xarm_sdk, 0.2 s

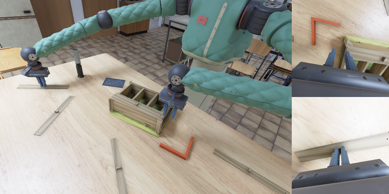R 955 -619 16, -1 0 -100, 78 -62 -1, 7. L 641 152 141, 1 0 -100, 24 -97 0, 30. Base. Camera 1088 380 621, -59 -50 -63, -70 71 9
right.set_servo_cartesian([954.7, -619.5, 16.3, -179.6, 0.0, 51.6])
right.set_gripper_position(52)
left.set_servo_cartesian([641.1, 152.3, 141.0, -179.9, -0.4, 13.9])
left.set_gripper_position(228)
base.move(0.0, 0.0, 0.0)

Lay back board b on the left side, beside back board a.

right.set_servo_cartesian([954.3, -619.2, 16.4, -179.7, 0.0, 51.6])
right.set_gripper_position(0)
left.set_servo_cartesian([628.3, 205.2, 134.0, -179.9, -0.4, 12.9])
